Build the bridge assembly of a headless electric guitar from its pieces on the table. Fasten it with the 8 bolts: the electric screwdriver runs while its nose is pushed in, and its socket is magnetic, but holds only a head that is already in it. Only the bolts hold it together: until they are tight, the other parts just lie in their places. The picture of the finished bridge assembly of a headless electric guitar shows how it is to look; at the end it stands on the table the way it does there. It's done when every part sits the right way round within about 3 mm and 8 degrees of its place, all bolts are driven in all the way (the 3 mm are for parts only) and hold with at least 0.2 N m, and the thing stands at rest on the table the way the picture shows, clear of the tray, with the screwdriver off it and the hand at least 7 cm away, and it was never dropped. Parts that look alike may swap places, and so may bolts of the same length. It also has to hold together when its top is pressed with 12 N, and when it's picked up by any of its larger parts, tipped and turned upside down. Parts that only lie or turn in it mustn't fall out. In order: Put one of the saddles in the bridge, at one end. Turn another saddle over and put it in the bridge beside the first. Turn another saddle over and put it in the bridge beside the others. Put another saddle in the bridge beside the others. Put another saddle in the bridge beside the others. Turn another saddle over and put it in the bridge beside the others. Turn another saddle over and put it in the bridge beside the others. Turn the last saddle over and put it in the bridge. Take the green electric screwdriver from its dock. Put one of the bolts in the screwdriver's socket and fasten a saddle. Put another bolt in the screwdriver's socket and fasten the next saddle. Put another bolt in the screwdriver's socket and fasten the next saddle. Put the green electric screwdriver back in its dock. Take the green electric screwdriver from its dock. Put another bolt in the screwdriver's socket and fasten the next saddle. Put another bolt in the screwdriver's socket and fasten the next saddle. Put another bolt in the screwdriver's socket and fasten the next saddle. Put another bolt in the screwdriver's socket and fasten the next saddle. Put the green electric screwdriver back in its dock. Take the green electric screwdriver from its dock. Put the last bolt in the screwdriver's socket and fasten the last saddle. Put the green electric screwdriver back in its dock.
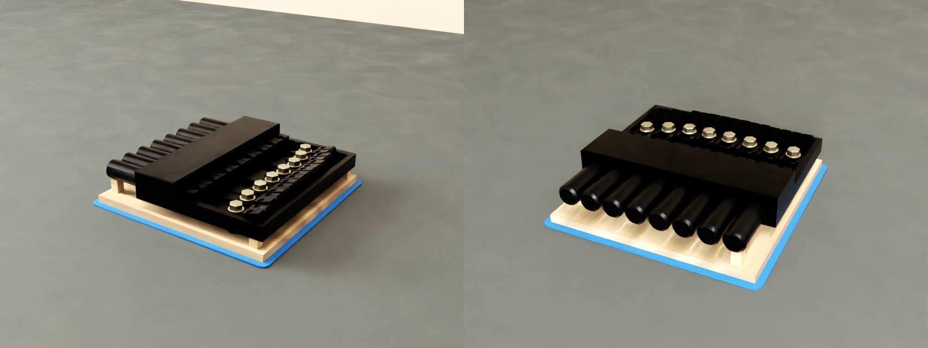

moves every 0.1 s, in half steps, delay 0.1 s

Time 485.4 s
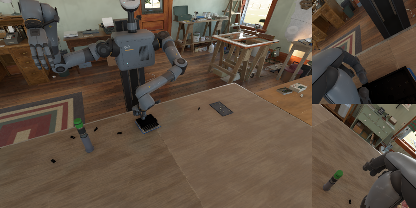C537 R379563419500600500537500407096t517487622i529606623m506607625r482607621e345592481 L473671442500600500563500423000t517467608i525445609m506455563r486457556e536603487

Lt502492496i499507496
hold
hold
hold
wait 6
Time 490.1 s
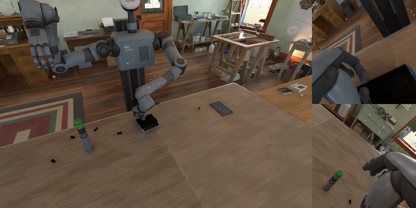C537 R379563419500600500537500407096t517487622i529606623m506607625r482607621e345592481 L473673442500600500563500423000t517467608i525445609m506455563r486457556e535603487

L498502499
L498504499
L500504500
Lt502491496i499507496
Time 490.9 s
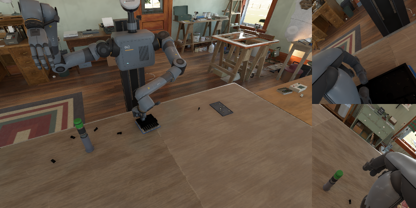C537 R379563419500600500537500407096t517487622i529606623m506607625r482607621e345592481 L472674441500600500563500423000t518466608i525446609m506455563r486457556e535603487

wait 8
L500502500
L501504498
L500504500
hold
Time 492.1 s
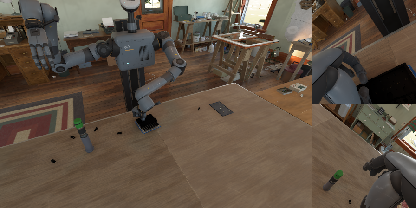C537 R379562419500600500537500407096t517487622i529606623m506607625r482607621e345592481 L472674441500600500563500423000t518466608i525445609m506455563r486457556e535603487

L499502502
L499502502
L502502501
hold
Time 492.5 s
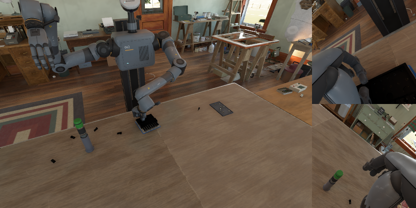C537 R380563419500600500537500407096t517487622i529606623m506607625r482607621e345592481 L472674441500600500563500423000t518466608i525446609m506455563r486457556e535603487

hold
L500502500t501495498i499505498
Lt500499499i500501499
Lt500501500i500499500
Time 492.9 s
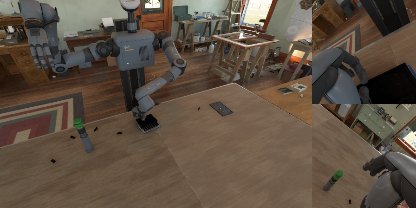C537 R379563419500600500537500407096t517487622i529606623m506607625r482607621e345592481 L472674442500600500563500423000t518466608i525445609m506455563r486457556e535603487

Lt500502500i500498500
Lt500503500i500497500
Lt500504501i500497500
Lt500504501i500497500
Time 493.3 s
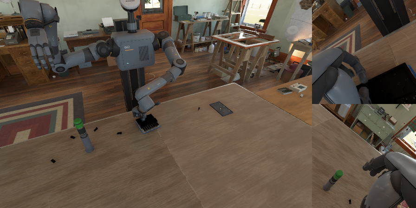C537 R379563419500600500537500407096t517487622i529606623m506607625r482607621e345592481 L472674442500600500563500423002t518467607i525443609m506455563r486457556e535603487

Lt500504501
hold
Lt500501500i500498500m500501503r500501503
L500498500t500497500m500500506r500502506
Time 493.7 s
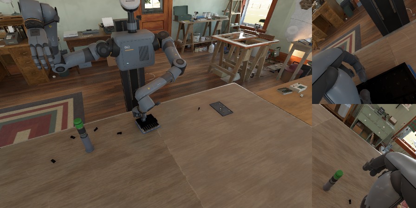C537 R379563419500600500537500407096t517487622i529606623m506607625r482607621e345592481 L472675441500600500563500423007t517471608i525441609m506455563r486457556e535603487

L500490500m500500506r500502508
L498480499t500502500i501495500m500500506r500501506
L494470493m500501505r500500504
L490468489m500501505r500500503
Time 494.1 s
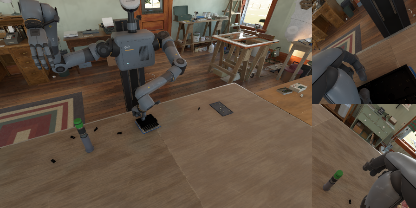C537 R379562419500600500537500407096t517487622i529606623m506607625r482607621e345592481 L472672441500600500563500423008t518470608i525437609m506455571r487459564e535603487

L492480494
hold
hold
hold
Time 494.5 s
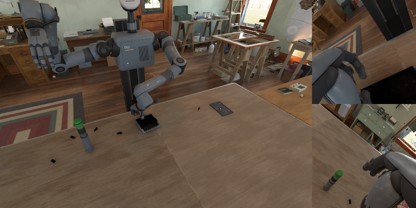C537 R379563419500600500537500407096t517487622i529606623m506607625r482607621e345592481 L471668440500600500563500423011t517473608i526435609m506456575r487460567e534601486

L500500500
hold
hold
hold
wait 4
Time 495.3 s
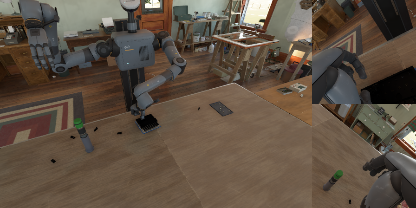C537 R379563419500600500537500407096t517487622i529606623m506607625r482607621e345592481 L471668440500600500563500423011t517473608i526435609m506456575r487460567e534601486

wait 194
L502498501
L514492504500504500500
L534482508500508500500
L559476515500514500500
L583478519500520500500e555480518
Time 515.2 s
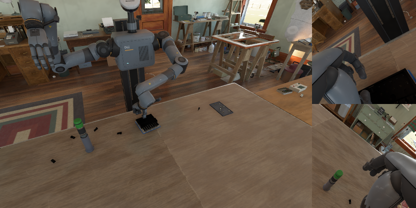C537 R379563419500600500537500407096t517487622i529606623m506607625r482607621e345592481 L476666441500600500560500420011t517473608i526435609m506456575r487460567e537600487

L595484522500524500500
L596490525501524498500
L595496527503524499500
L598498526502526501500e550486531
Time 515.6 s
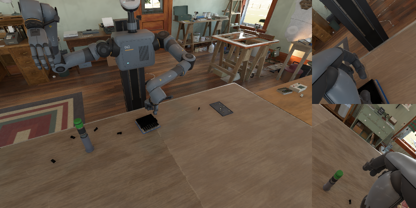C537 R380563419500600500537500407096t517487622i529606623m506607625r482607621e345592481 L495663446500600499546500411011t517473608i526435609m506456575r487460567e549597492

L600500527500526500500
L599498529501524498500
L599498529501524498500
L600498527501524498500e541482536
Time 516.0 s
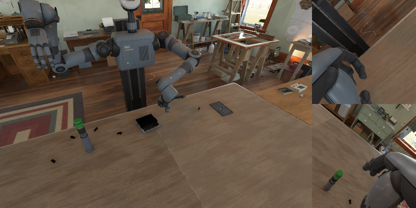C537 R379563419500600500537500407096t517487622i529606623m506607625r482607621e345592481 L516662451499600499529500404011t517473608i526435609m506456575r487460567e560594499

L598500526501524498500e538472532
L598500526501526498500e535460529
L598498526500526500500
L601498525500524500500
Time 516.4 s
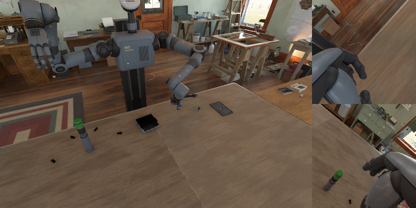C537 R379563419500600500537500407096t517487622i529606623m506607625r482607621e345592481 L537662457499600499510499401011t517473608i526435609m506456575r487460567e569589507

L598504526503524499500e526484536
L593510526501524498500
L592520525501524498500
L588530524501522498500
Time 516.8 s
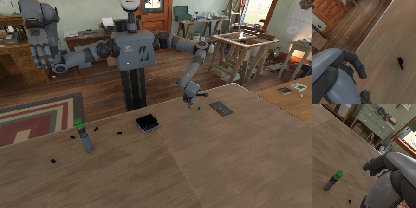C537 R380563419500600500537500407096t517487622i529606623m506607625r482607621e345592481 L558664462499600499492499400011t517473608i526435609m506456575r487460567e575585515

L573538519500518500500
L548542515500512500500
L525532509499506497500
hold
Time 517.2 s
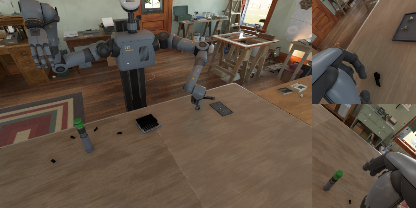C537 R380562419500600500537500407096t517487622i529606623m506607625r482607621e345592480 L571672466499600500481500402011t517473608i526435609m506456575r487460567e578587520

hold
L498500499500500500500
L500500500
hold
hold
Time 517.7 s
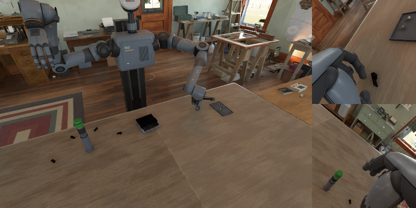C537 R379563419500600500537500407096t517487622i529606623m506607625r482607621e345592481 L572672465499600500480500402011t517473608i526435609m506456575r487460567e578587520

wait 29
L510502498
L524506495e498496495
L533508495
L532508492
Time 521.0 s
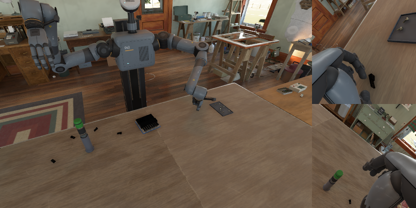C537 R379562419500600500537500407096t517487622i529606623m506607625r482607621e345592481 L574673465499600500480500402011t517473608i526435609m506456575r487460567e577587520

L522514494
L507520499
L497522501
L496518500
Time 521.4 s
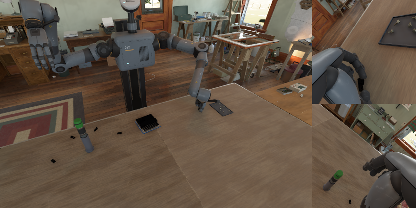C537 R380563419500600500537500407096t517487622i529606623m506607625r482607621e345592481 L579676464499600500480500402011t517473608i526435609m506456575r487460567e577589519

L493512501
L489504504
L489500506
L489498506
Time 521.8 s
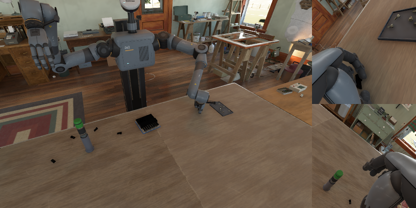C537 R380563419500600500537500407096t517487622i529606623m506607625r482607621e345592481 L577679464499600500480500402011t517473608i526435609m506456575r487460567e576590518

L490492502
L498484499
L497480507
L490482522
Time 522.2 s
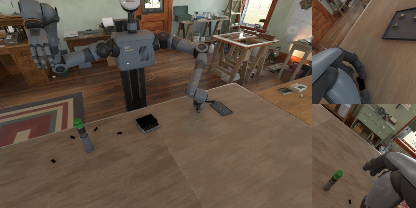C537 R379563419500600500537500407096t517487622i529606623m506607625r482607621e345592481 L576677465500600500480499402011t517473608i526435609m506456575r487460567e577589519

L486484531
L485484535
L489490524
L496496509
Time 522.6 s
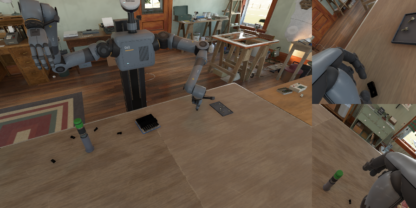C537 R379562419500600500537500407096t517487622i529606623m506607625r482607621e345592481 L573673471500600499480499402011t517473608i526435609m506456575r487460567e580586524

hold
hold
hold
hold
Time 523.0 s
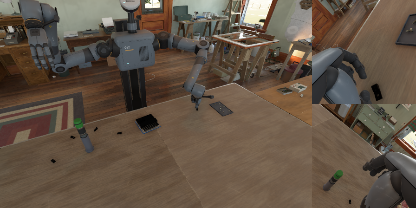C537 R379563419500600500537500407096t517487622i529606623m506607625r482607621e345592481 L572673472499600500480500402011t517473608i526435609m506456575r487460567e580586525

hold
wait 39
L502502501500498500500t500498499i500502499
L504504500t500496498i500504498m500500498r500500498
L504506500500498500500t500493498i499506498m500500497r500500497
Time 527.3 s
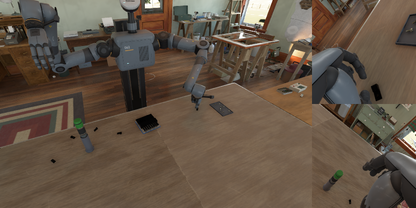C537 R379563419500600500537500407096t517487622i529606623m506607625r482607621e345592481 L573673472499600500481500402010t518472608i526436609m506456575r487460567e580586525

L504508500500498500500i500505498m500500497r500500497
L504508500500498500500t500502501i500498501m500500502r500500502
L505508498500498500500
L505508498500498500500
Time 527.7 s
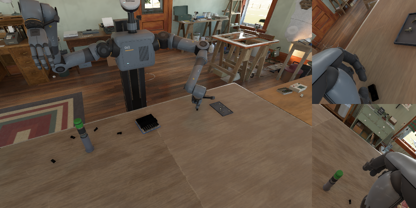C537 R379563419500600500537500407096t517487622i529606623m506607625r482607621e345592481 L574675472499600500482500402004t517468607i525439608m506456573r487460565e580587525

L504508500500498500500
L502508501500498500500
L502508501
L500508500
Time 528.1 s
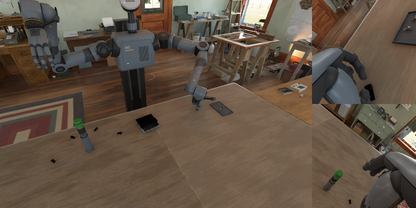C537 R379563419500600500537500407096t517487622i529606623m506607625r482607621e345592481 L575677471499600500484500401008t517471607i525436608m506456575r487459567e579588524

L500508500
L500506500
L502504501
L500504500
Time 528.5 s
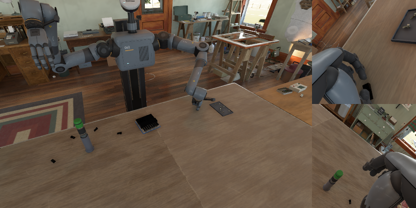C537 R379563419500600500537500407096t517487622i529606623m506607625r482607621e345592481 L575678471499600500484500401008t517471607i525436608m506456575r487459567e579589524

L500504500
hold
L500502500
L500504500
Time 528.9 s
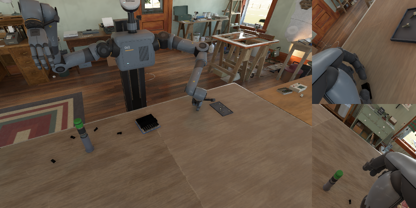C537 R379563419500600500537500407096t517487622i529606623m506607625r482607621e345592481 L575679471499600500484500401008t517471607i525436608m506456575r487459567e579589524

hold
L500504500
L499504502
L500500500
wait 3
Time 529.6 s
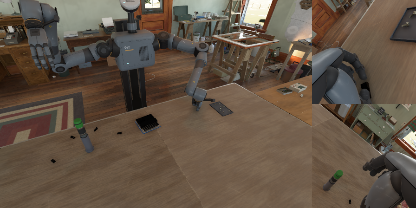C537 R379563419500600500537500407096t517487622i529606623m506607625r482607621e345592481 L575679471499600500484500401008t518471607i525436608m506456575r487459567e579589524

hold
Lt499501501
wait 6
Lt500496500i499504500
L499502502
Li499504500
Lt500502500i499504500
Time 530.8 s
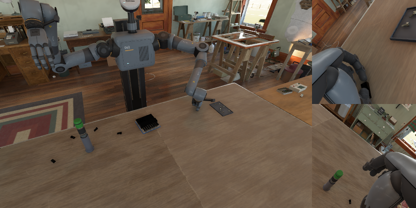C537 R379563419500600500537500407096t517487622i529606623m506607625r482607621e345592481 L575679471499600500484499401004t517468607i525440609m506456575r487459567e579589524

Li499504500
Li499504500
Lt500500501i500500499
Lt501497499i500502498m500500499r500500499
Lt501494498i500504497m500500497r500500497
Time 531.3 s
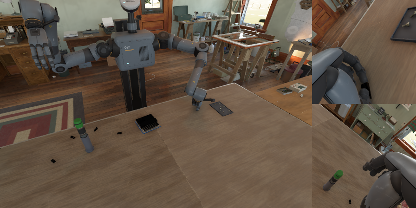C537 R379562419500600500537500407096t517487622i529606623m506607625r482607621e345592481 L575679472499600500484500401003t517469607i525443608m506456575r487459567e579589524

Lt501494498i500505498
Lt501494498i500505498m500500497r500500497
Lm500500497r500500497
Li500506498m500500497r500500497
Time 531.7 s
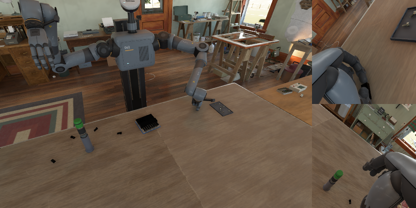C537 R379562419500600500537500407096t517487622i529606623m506607625r482607621e345592481 L575679472499600500484500401000t517467607i525445608m506456571r487459563e579589524

Lt501493498m500500497r500500497
Lm500500497r500500497
Lm500500497
Lm500500497r500499497
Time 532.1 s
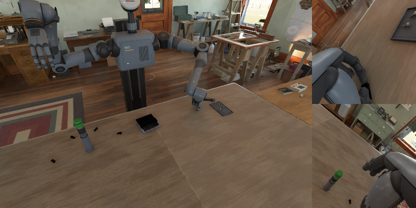C537 R379562419500600500537500407096t517487622i529606623m506607625r482607621e345592481 L575679472499600500484500401000t517467607i525445608m506456568r487459560e579589524

Lm500500497
hold
Lm500499498r500499499
hold
Lr500499499
L500498500
